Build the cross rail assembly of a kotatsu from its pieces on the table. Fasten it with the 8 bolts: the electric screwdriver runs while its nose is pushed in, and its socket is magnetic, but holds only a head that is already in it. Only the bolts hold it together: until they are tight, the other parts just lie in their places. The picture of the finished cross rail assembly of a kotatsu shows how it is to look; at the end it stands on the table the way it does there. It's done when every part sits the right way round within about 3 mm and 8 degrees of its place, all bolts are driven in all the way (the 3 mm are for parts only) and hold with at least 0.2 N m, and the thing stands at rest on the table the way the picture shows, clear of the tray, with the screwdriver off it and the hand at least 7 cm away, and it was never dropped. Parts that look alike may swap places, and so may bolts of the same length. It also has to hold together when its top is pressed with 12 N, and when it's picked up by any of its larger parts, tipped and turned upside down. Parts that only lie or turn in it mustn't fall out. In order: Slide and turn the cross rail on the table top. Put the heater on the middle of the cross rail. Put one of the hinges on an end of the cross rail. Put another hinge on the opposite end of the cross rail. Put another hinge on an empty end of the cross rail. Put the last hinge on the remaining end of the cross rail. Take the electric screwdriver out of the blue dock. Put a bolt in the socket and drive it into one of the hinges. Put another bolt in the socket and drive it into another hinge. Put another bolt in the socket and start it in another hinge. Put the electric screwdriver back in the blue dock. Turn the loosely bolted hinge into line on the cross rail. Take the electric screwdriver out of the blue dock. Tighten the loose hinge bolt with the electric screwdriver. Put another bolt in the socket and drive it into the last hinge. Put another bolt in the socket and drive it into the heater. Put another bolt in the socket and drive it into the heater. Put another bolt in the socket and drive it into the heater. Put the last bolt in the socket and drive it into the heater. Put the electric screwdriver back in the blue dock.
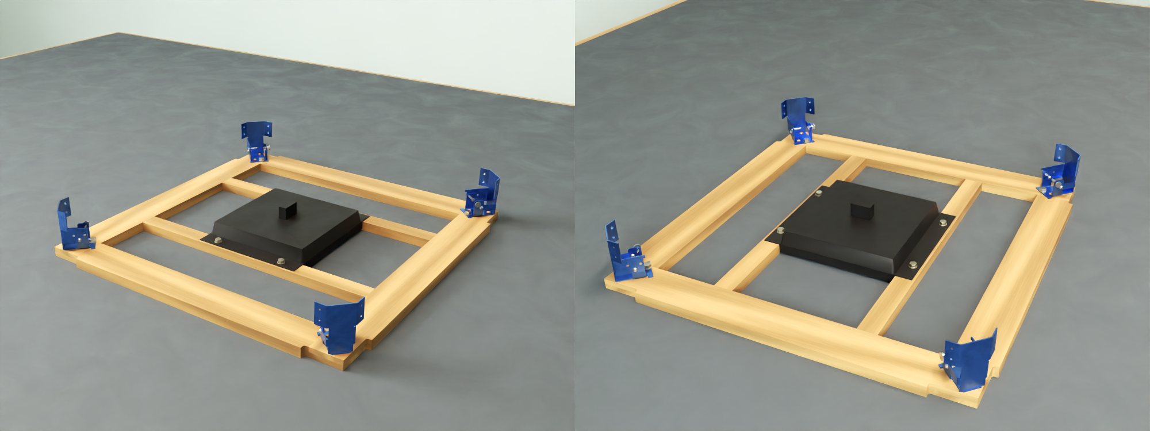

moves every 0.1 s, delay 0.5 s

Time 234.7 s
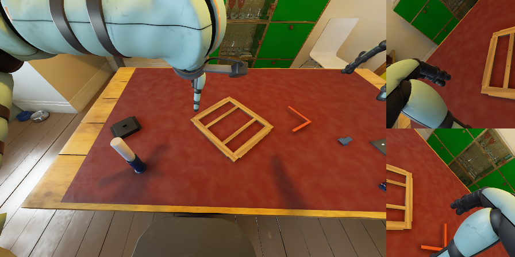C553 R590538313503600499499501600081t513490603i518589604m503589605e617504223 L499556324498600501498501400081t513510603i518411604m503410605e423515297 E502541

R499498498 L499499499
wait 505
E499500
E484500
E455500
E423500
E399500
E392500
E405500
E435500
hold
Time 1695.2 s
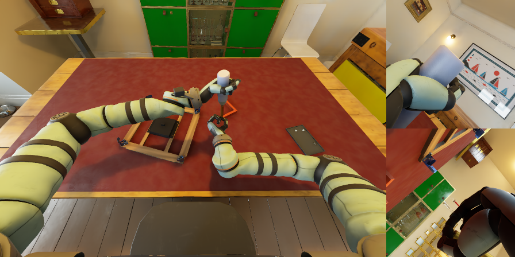C557 R526603330553498585416508553000t515534590i516544591m506537555e595594276 L529559323586486451455524414000t531445586i516471561m504472560e414573295 E500546

R500497499 Lm500490487
hold
hold
Lt498493495m501490487
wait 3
R500498498
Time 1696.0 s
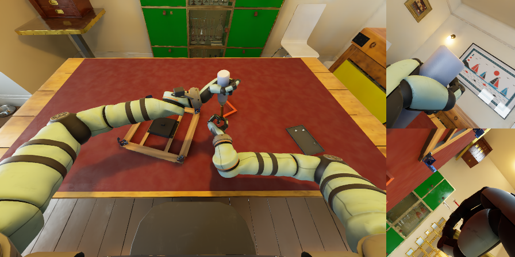C557 R526602330553498585416508553000t515534590i516544591m506537555e595594276 L529559323586486451455524414000t531445585i516471561m505472560e414573295 E500546

Lt498494496
hold
hold
R499499499
Lt498494497
hold
R500497499
R499495498
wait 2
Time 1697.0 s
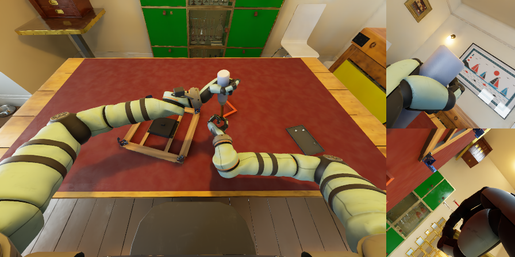C557 R526603330553498585416508553000t515534590i516544591m506537555e595594276 L529559323586486451455524414000t531445585i516471561m505472560e414573295 E500546

hold
R500500499
R500502499
R501503499 Lm499490487
hold
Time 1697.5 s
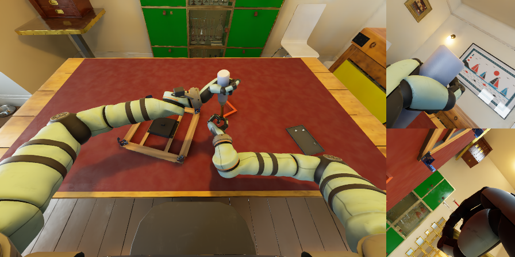C557 R525602329553498585416508553000t515534590i516544591m506537555e595594276 L529559323586486451455524414000t531445586i516471561m505472560e414573295 E500546

Rt500502500
R499499499t500503498i500498499
Rt500504498m500500499
R500498499i501497499 Lm500490488
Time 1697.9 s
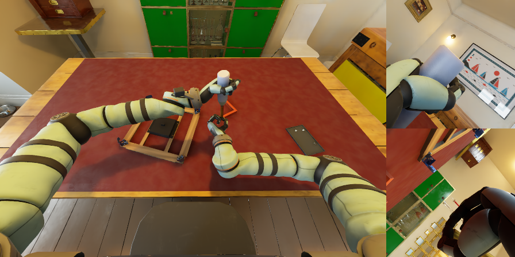C557 R526603329553499585416508553000t515534590i516544591m506537555e595595276 L529559323586486451455523414000t531445586i516471561m505472560e414573295 E500546

Rm500500498
Rt501504498
Rt501505498 Lm501490488
Ri500497498
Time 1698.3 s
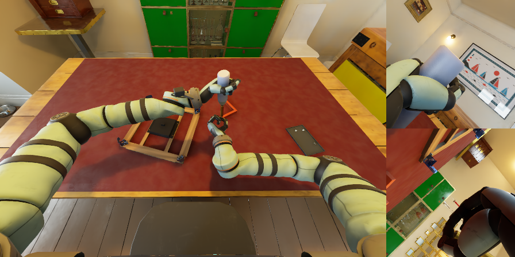C557 R526603329553498585416508553000t515535590i516543590m506537555e595595276 L529559323586486451455524414000t531445586i516471561m504472560e414573295 E500546

Ri500496498
R500500498
R501502498
R502504494
R504504487 Lm500490487
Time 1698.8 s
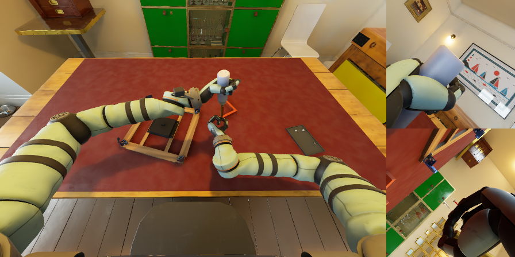C557 R526603329553498585416508553000t515535590i517543591m506537553e595595276 L529559323586486451455524414000t531445586i516471561m505472560e414573295 E500546

R506503483
R506504482
R505503485
R504502489
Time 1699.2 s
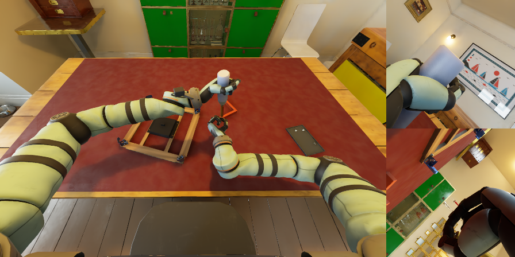C557 R526604329553498585416508553000t515535590i517543591m506537553e595595275 L529559323586486451455524414000t531445586i516471561m505472560e414573295 E500546

R502500493
hold
hold
hold
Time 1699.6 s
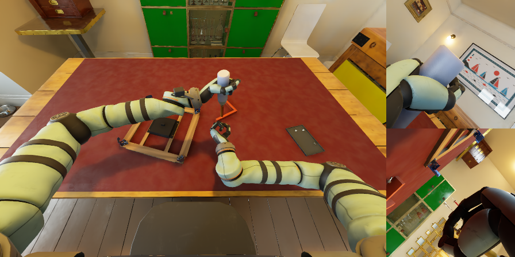C557 R529607322553499585416508553000t515535590i517543591m506537553e598597270 L529559323586486451455524414000t531445586i516471561m505472560e414573296 E500546

hold
Lt498493495
hold
hold
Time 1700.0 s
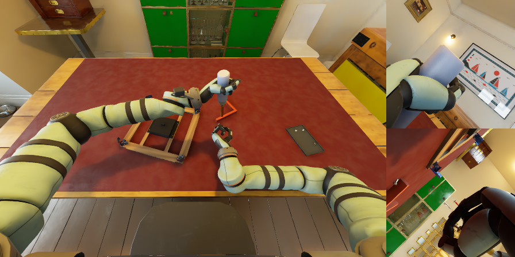C557 R530607320553499585416508553000t515535590i517543591m506537553e599597269 L529559323586486451455524414000t531445586i516471561m505472560e414573295 E500546

hold
hold
Lt498493496
hold
Lm499490487
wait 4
Lm500490487
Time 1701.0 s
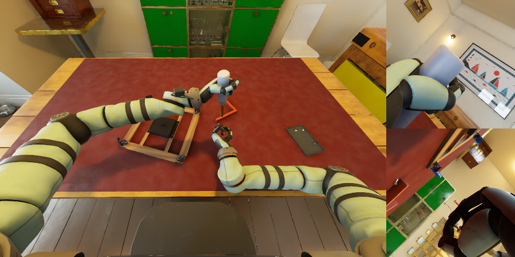C557 R530607320553498585416508553000t515535590i517543591m506537553e599597269 L529559323586486451455524414000t531445585i516471561m504472560e414573295 E500546

Lt497493496
hold
Lm501490487
hold
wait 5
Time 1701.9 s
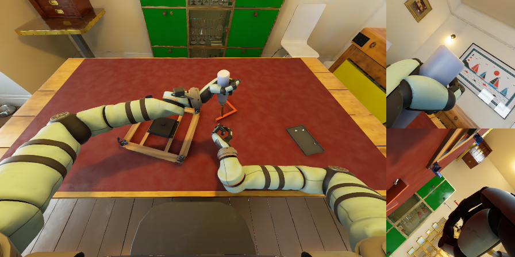C557 R530607320553498585416508553000t515535590i517543591m506537553e599597269 L529559323586486451455524414000t530445586i516471561m505472560e414573295 E500546

hold
hold
Lt498493496
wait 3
Lt498493495
hold
Lm500490488
hold
hold
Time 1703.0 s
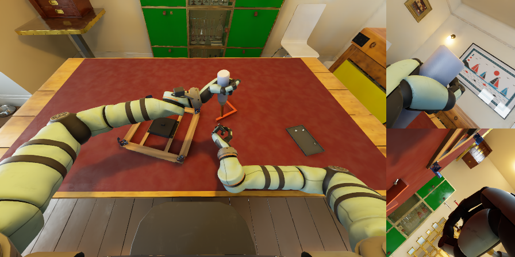C557 R530607320553498585416508553000t515535590i517543591m506537553e599597269 L529559323586486451455524414000t531445585i516471561m505472560e414573295 E500546

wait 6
Lm499490487
hold
hold
hold
hold
Lm500490487
hold
hold
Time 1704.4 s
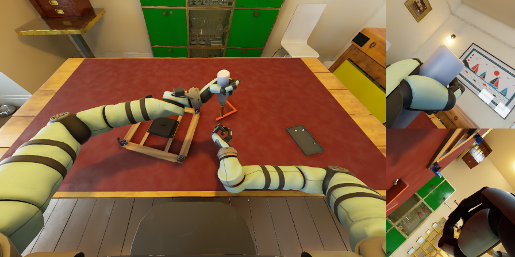C557 R530607320553498585416508553000t515535590i517543591m506537553e599597269 L529559323586486451455524414000t531445585i516471561m504472560e414573295 E500546

Lm501490487
hold
hold
hold
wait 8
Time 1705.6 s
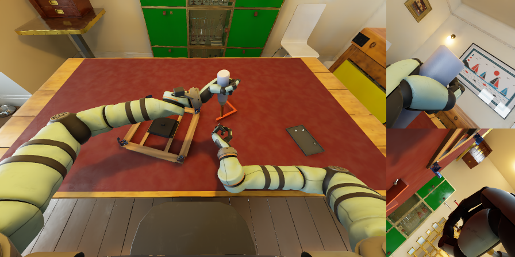C557 R530607320553498585416508553000t515535590i517543591m506537553e599597269 L529559323586486451455524414000t531445585i516471561m505472560e414573295 E500546

hold
hold
hold
hold
Lm500490488
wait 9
Lm499490487
hold
hold
hold
hold
Lm500490487
hold
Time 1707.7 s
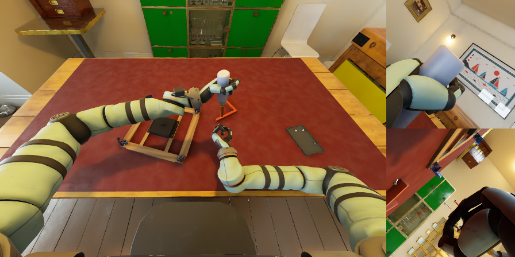C557 R530607320553498585416508553000t515535590i517543591m506537553e599597269 L529559323586486451455524414000t531445585i516471561m504472560e414573295 E500546

hold
Lm501490487
hold
hold
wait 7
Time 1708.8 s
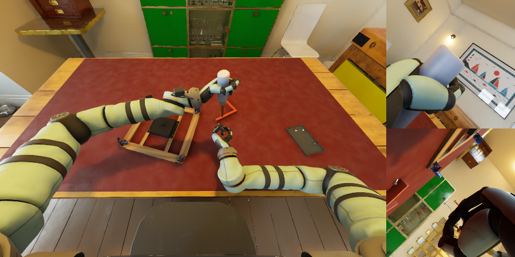C557 R530607320553498585416508553000t515535590i517543591m506537553e599597269 L529559323586486451455524414000t531445585i516471561m505472560e414573295 E500546

hold
hold
hold
Lt498493496
hold
hold
hold
Lm500490488
hold
Li501492482
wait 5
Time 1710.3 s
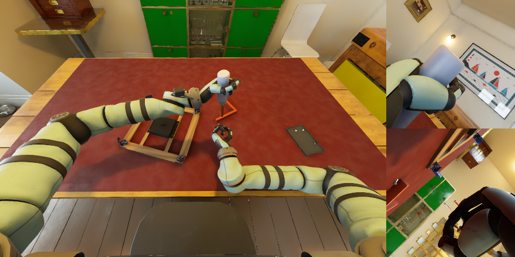C557 R530607320553498585416508553000t515535590i517543591m506537553e599597269 L529559323586486451455524414000t531445586i516471561m505472560e414573295 E500546

hold
R498499497 L499496498
R496498493t500501499i499500500m500500503 L498491498
R499494492t500496500i499505501m500500506 L493489502500499501500
R509488495t500494500i499507501m500501507e510491501 L484492509500496501500i502492483
R523485499m500499506 L475497516499494501500m499490487
R536486502 L467502523498492502500
R544487503m500499502e539462488 L463505527498491502500
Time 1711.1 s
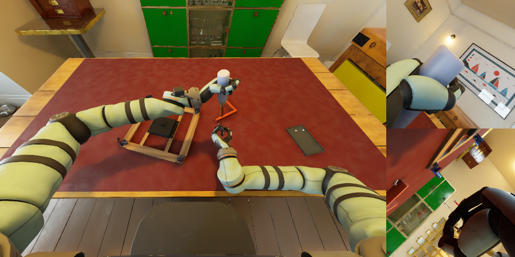C557 R529607319553498585416508553000t515535590i516543591m506537554e598598268 L528558323586486451455524414000t531445586i516471561m505472560e414572296 E500546

R546488503 L462507527499491502500
R546488503 L462508527498490502500
R545487503 L461508527498490502500m500490487
R545488504e523451481 L461507526498491502500
